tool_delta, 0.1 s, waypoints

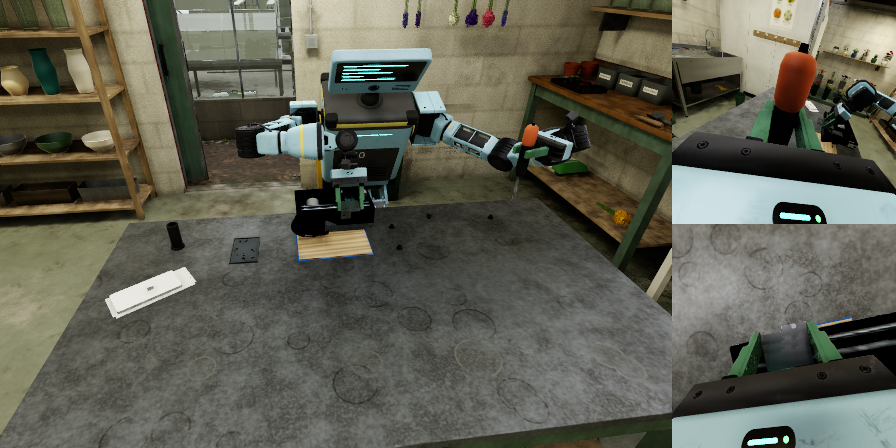R 46 632 1092, 6 90 -43, -99 0 -14, 62. L 506 408 999, -90 0 -44, -44 0 90, 29. Base. Camera 1593, 0 54 84, 100 0 0

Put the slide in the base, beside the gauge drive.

R498500505500500500490 L502500499500499500471 B500500500
